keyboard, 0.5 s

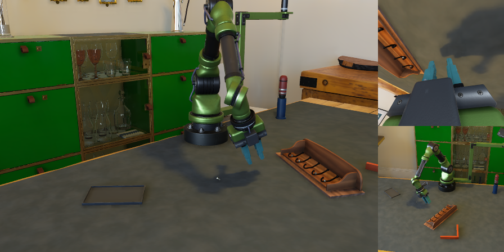R 191 392 992, 31 90 31, -92 37 -14, 27. Camera 443, 0 29 96, 100 0 0

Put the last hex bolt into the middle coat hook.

> a60 f11 s64 k18 q28 j10 z3
